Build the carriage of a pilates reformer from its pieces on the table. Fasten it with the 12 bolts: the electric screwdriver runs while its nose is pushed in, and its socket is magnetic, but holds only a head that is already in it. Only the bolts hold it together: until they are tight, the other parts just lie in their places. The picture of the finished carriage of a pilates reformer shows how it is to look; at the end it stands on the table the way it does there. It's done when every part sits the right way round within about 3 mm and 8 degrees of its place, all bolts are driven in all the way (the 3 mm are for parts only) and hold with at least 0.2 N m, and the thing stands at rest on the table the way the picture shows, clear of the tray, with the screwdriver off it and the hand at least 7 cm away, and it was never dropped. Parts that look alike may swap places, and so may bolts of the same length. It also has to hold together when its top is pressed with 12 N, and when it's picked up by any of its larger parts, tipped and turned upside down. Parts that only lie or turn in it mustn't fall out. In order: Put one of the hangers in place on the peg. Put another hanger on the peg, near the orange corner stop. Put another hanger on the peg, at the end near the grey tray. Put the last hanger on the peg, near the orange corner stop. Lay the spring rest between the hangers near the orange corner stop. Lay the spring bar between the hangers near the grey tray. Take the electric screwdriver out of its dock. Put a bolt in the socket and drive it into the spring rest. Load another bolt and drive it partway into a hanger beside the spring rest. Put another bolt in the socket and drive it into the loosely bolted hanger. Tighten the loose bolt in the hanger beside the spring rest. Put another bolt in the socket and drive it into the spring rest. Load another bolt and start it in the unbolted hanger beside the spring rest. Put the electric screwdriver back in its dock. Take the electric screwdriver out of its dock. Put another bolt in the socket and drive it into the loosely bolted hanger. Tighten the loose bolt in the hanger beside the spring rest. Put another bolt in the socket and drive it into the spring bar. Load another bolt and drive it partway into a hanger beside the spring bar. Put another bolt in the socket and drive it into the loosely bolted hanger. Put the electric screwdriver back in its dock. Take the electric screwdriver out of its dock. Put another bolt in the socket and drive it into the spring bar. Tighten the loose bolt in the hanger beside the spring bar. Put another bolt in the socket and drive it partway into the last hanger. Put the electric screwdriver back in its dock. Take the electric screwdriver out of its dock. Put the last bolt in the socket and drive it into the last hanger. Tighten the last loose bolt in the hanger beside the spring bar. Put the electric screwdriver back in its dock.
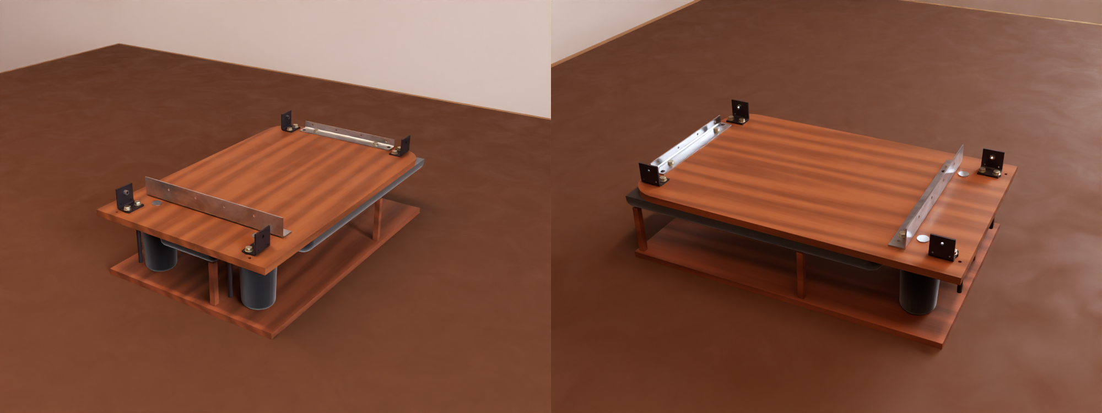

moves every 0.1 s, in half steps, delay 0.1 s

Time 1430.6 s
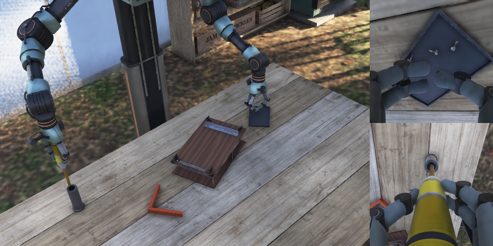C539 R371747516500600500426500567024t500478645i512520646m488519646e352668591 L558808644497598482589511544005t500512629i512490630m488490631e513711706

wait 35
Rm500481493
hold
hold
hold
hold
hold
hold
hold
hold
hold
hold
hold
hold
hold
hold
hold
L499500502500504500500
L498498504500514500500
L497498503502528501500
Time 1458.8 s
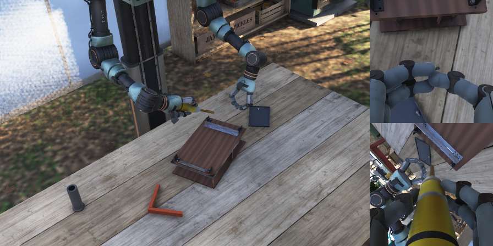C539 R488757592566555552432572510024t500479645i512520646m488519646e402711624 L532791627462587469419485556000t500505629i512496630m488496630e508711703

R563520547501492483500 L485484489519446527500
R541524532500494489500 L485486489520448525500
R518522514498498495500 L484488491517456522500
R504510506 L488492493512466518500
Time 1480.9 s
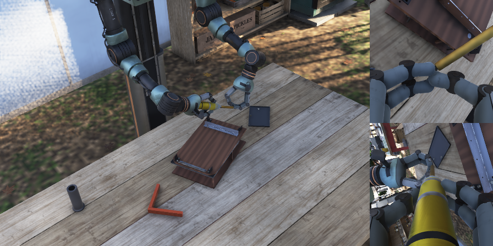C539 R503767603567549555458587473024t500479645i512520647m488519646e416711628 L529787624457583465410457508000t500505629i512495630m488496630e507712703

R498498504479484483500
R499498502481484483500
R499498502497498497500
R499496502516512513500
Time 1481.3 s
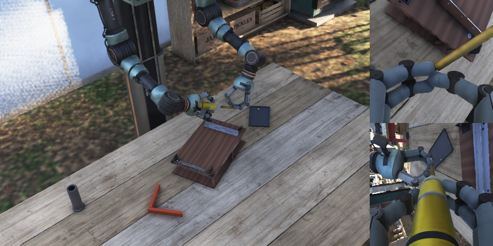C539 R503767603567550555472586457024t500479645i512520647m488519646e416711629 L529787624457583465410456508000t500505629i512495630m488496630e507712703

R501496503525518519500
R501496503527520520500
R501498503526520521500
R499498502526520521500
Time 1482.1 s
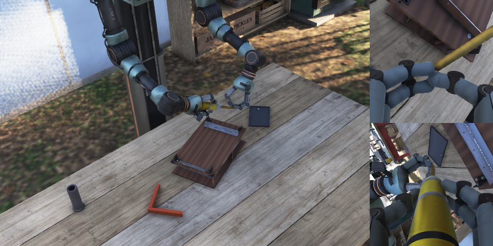C539 R503767603568549554440580502023t500479645i512520647m488519646e416711629 L529787624457583465410456508000t500505628i512495630m488496630e507712703

R501496503527520520500
R499498502527520520500
R498498504527518520500
R500496504527518520500
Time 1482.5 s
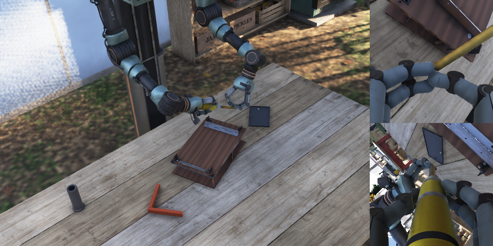C539 R504767602568549554431568526023t500479645i512520647m488519646e416711629 L529787624457583465410456508000t500505628i512495630m488496630e507712703

R501496503526520521500 L497500501
R499498502526520521500 L497498501
R499498502527518520500
R499498502523516518500
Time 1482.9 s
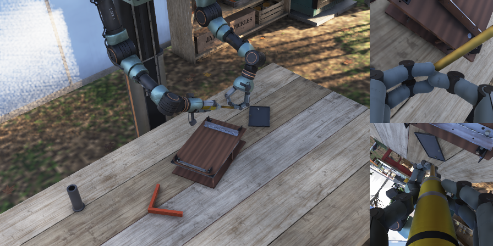C539 R504767602569549554427548549023t500479645i512520647m488519646e416711629 L529787624457583465410456508000t500505628i512495630m488496630e507712703

R497496501513510510500
R496494500 L498500499
R493492497490492492500 L497498501
R489490495479484483500
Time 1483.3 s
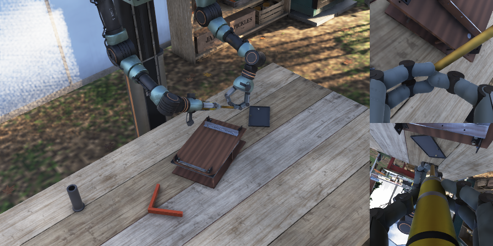C539 R504767602569549554428540556023t500479645i512520647m488519646e416712629 L528788624457583464410456508000t500505629i512496630m488496630e507712703

R484486491476482479500m500481492
R482486491476482479500
R484488491475482481500 L499500502
R486488492475482481500
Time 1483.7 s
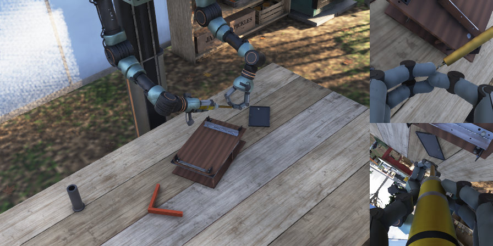C539 R501765600569549554429560537024t500479645i512520647m488519646e413712628 L528787624457583465410456508000t500505629i512497629m488496630e507712703

R492490494486488488500
R496496498495496496500
hold
hold
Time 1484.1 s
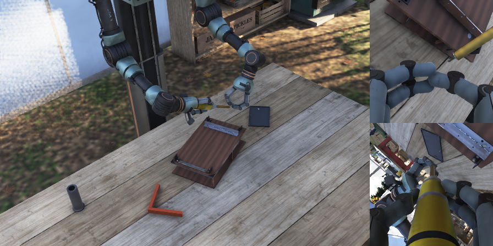C539 R499764599568549554431567526024t500479645i512520647m488519646e412712627 L528788624457583465410456508000t500505629i512497629m488496630e507712703

hold
hold
R499496502
hold
hold
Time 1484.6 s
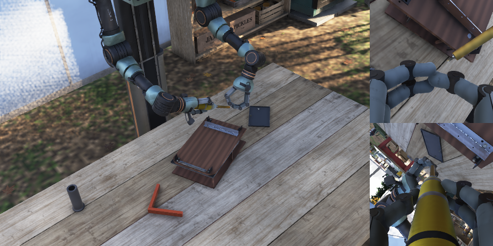C539 R499764599568549554431567527024t500479645i512520647m488519646e412712627 L528788624457583465410457508000t500505629i512497629m488496630e507712703

hold
hold
hold
hold
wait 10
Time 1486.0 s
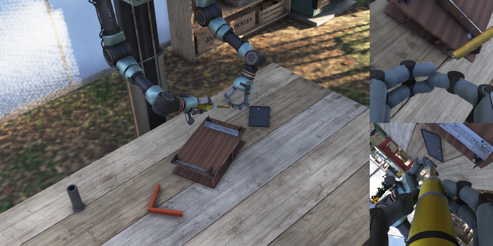C539 R499764599568549554431567527024t500479645i512520647m488519646e412712627 L528788624457583465410457508000t500505629i512497629m488496630e507712703

hold
hold
hold
hold
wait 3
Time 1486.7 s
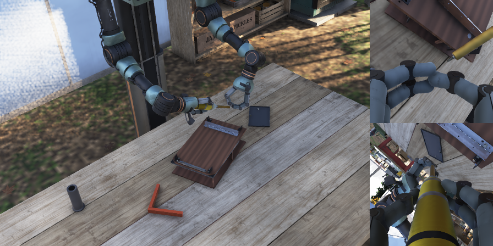C539 R499764599568549554431567527024t500479645i512520647m488519646e412712627 L528788624457583465410457508000t500505629i512497629m488496630e507712703

hold
hold
hold
hold
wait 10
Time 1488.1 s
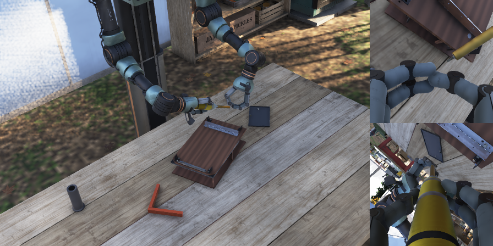C539 R499764599568549554431567527024t500479645i512520647m488519646e412712627 L528788624457583465410457508000t500505629i512497629m488496630e507712703

hold
hold
hold
hold
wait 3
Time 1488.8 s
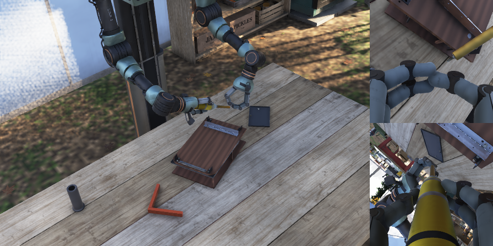C539 R499764599568549554431567527024t500479645i512520647m488519646e412712627 L528788624457583465410457508000t500505629i512497629m488496630e507712703

hold
hold
hold
hold
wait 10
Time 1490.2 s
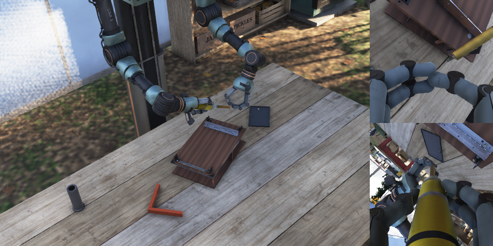C539 R499764599568549554431567527024t500479645i512520647m488519646e412712627 L528788624457583465410457508000t500505629i512497629m488496630e507712703

hold
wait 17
R497486501499500502500
R496468498498498506500
R492456488492496518500
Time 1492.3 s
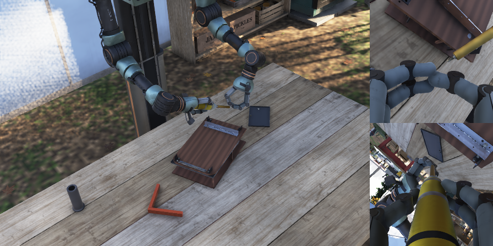C539 R499763599568549554431567527024t500479645i512520647m488519646e412712627 L528788624457583465410456508000t500505629i512497629m488496630e507712703

R485452472484496534500
R479458452476500547500
R473472439474506552500
R467478432474514552500
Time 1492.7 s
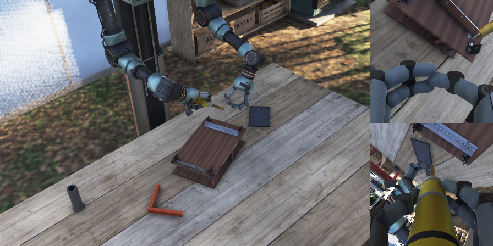C539 R495754591550573547414547518024t500479645i512520647m488519646e417711625 L528788624457583465410456508000t500505629i512497629m488496630e507712703

R464476429472520551500
R459472427471526549500
R456472428471530544500
R455472430471534540500
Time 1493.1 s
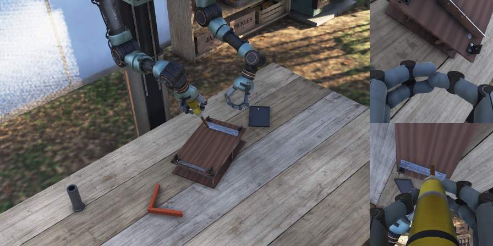C539 R488751577527592527405521525024t500479645i512520647m488519646e422709622 L528788624457583465410457508000t500505629i512497629m488496630e507712703

R459474436473534534500
R467484449476530527500
R474498468483520519500
R486504486492510510500
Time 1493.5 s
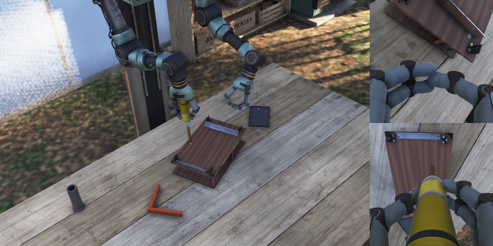C539 R479747562505600502412503547024t500479645i512520647m488519646e427707620 L528788624457583465410457508000t500505629i512497629m488496630e507712703

R493502495
R497498501
R499496502498500499500
R499496502
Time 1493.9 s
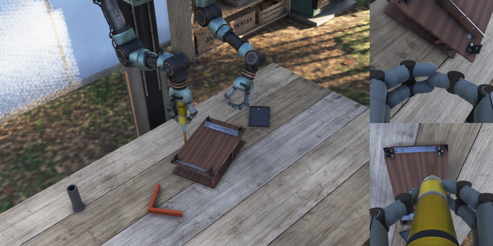C539 R477748560502600500413502549024t500479645i512520647m488519646e427707620 L528788624457583465410457508000t500505629i512497629m488496630e507712703

hold
hold
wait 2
B500502500
B501509500
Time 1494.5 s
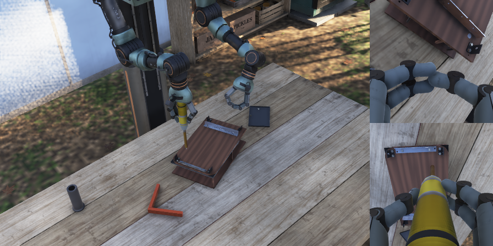C539 R478748560502600500413502549024t500479645i512520647m488519646e427708621 L528788624457583465410457508000t500505629i512497629m488496630e507712703

B503521500
B505534499
B506546499
R511494511499500502500 B507554499
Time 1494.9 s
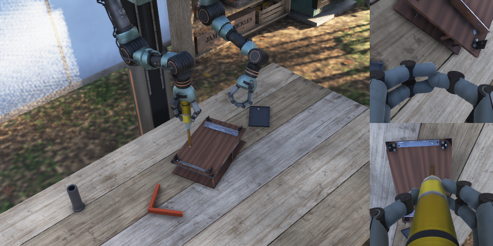C539 R486748565503600500413502550024t500479645i512520647m488519646e439707628 L537787629457583465410457508000t500505629i512497629m488496630e519712710

B507559499
B508561499
B508560499
B507555499
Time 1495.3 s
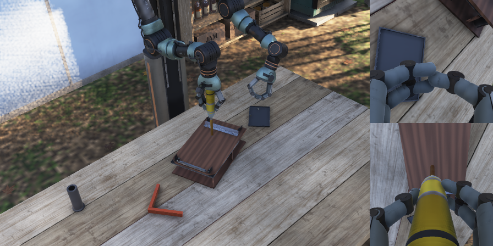C539 R509748580502600500413502550024t500479645i512520647m488519646e462708642 L561788644457583465410456508000t500505629i512497629m488496630e542712724

B506547499
R494496498 B505538500
B503527500
B502514500
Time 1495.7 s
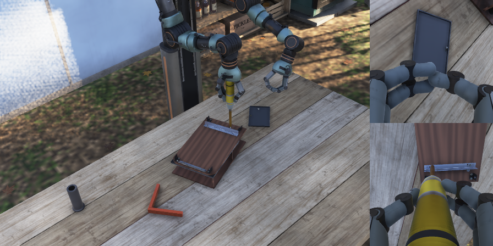C539 R526748590502600499413502550024t500479645i512520647m488519646e476707651 L578788654456583465410456508000t500505629i512497629m488496630e556712733

hold
hold
hold
hold
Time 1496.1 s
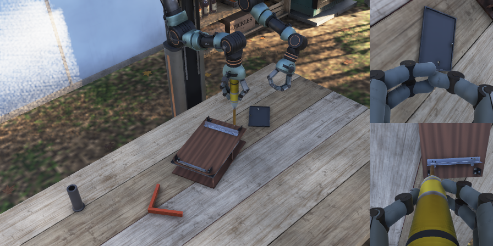C539 R527748590502600500413502550024t500479645i512520647m488519646e477707651 L578788654457583465410457508000t500505629i512497629m488496630e557712733

hold
hold
Ri500478491
hold
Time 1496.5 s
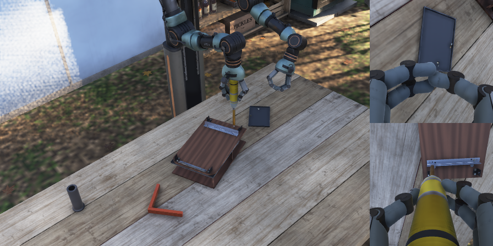C539 R528748591502600500413502550024t500479645i512520647m488519646e477707651 L579788655456583465410456508000t500505629i512497629m488496630e557712733

hold
hold
hold
hold
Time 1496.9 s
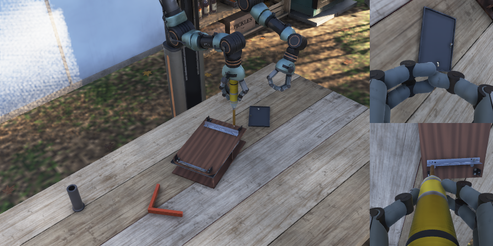C539 R527748590502600500413502550024t500479645i512520647m488519646e477707651 L579788654457583465410457508000t500505629i512497629m488496630e557712733

hold
hold
hold
hold
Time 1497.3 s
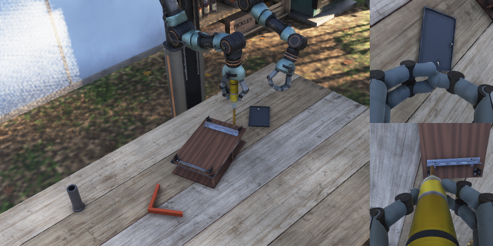C539 R527748591502600500413502550024t500479645i512520647m488519646e477707651 L579788654457583465410456508000t500505629i512497629m488496630e557712733

hold
hold
hold
hold
hold
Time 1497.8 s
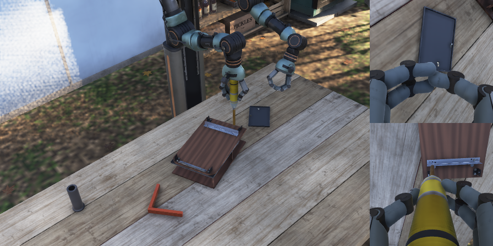C539 R527748591502600500413502550024t500479645i512520647m488519646e477707651 L579788654457583465410457508000t500505629i512497629m488496630e557712733

hold
hold
hold
hold
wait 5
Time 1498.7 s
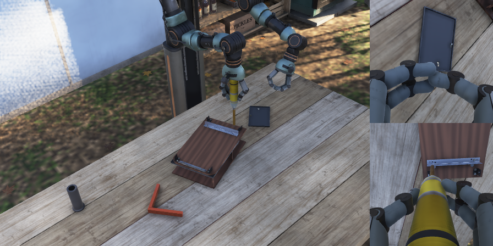C539 R527748591502600500413502550024t500479645i512520647m488519646e477707651 L579788654457583465410457508000t500505629i512497629m488496630e557712733

hold
hold
hold
hold
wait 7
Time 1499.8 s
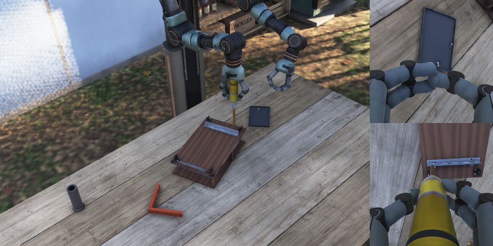C539 R527748591502600500413502550024t500479645i512520647m488519646e477707651 L579788654457583465410457508000t500505629i512497629m488496630e557712733

hold
hold
hold
hold
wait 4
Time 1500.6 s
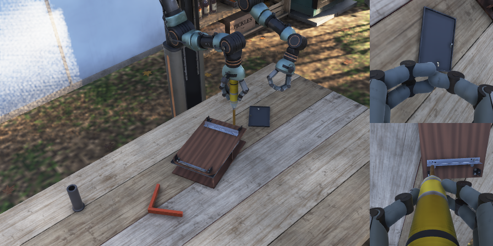C539 R527748591502600500413502550024t500479645i512520647m488519646e477707651 L579788654457583465410457508000t500505629i512497629m488496630e557712733

hold
hold
hold
hold
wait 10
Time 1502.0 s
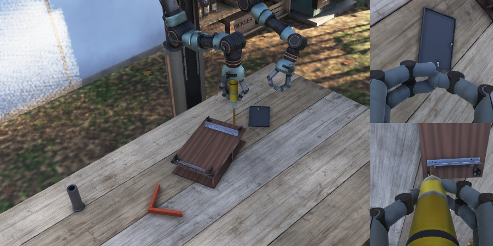C539 R527748591502600500413502550024t500479645i512520647m488519646e477707651 L579788654457583465410457508000t500505629i512497629m488496630e557712733

hold
hold
hold
hold
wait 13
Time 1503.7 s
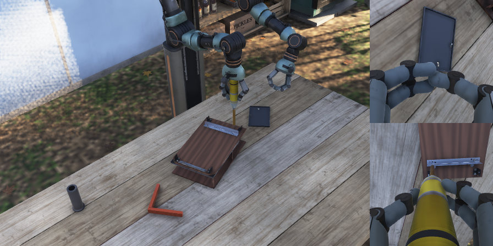C539 R527748591502600500413502550024t500479645i512520647m488519646e477707651 L579788654457583465410457508000t500505629i512497629m488496630e557712733

hold
hold
hold
hold
Rm500481493
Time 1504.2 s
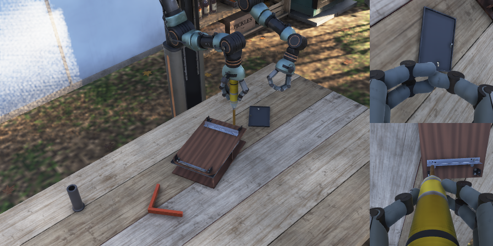C539 R527748591502600500413502550024t500479645i512520647m488519646e477707651 L579788654457583465410457508000t500505629i512497629m488496630e557712733

hold
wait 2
R499498502i500479491
R497512501
R496524498
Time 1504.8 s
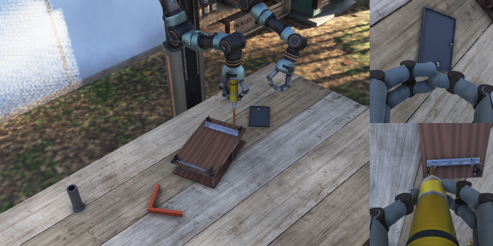C539 R527748590502600500413502550024t500479645i512520647m488519646e477708651 L579788654457583465410457508000t500505629i512497629m488496630e557712733

R494530498
R496526498
R497522501
R497514501
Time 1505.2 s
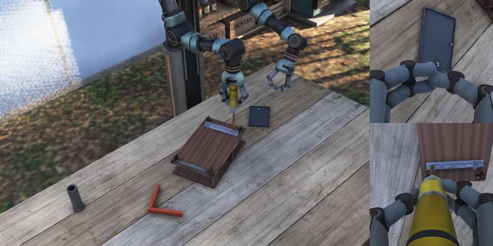C539 R527755590502600500413502550024t500479645i512520647m488519646e476708652 L579788654457583465410457508000t500505629i512497629m488496630e557712733

R499506502
hold
R498496504
hold
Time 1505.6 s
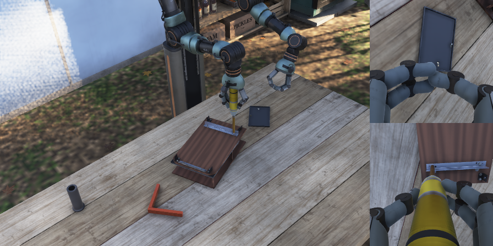C539 R527757590502600500413502550024t500479645i512520647m488519646e475708652 L579788654457583465410457508000t500505629i512497629m488496630e557712733

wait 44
R499496502
R499498502
hold
R499498502
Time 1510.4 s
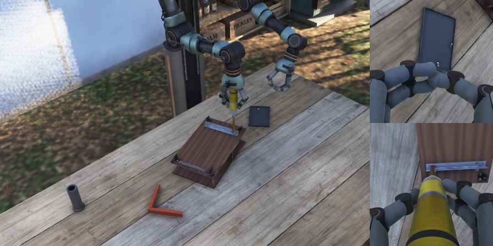C539 R527758590502600500413502550024t500479645i512520647m488519646e475708652 L579788654457583465410457508000t500505629i512497629m488496630e557712733

R499498502
R499498502
R499498502
hold
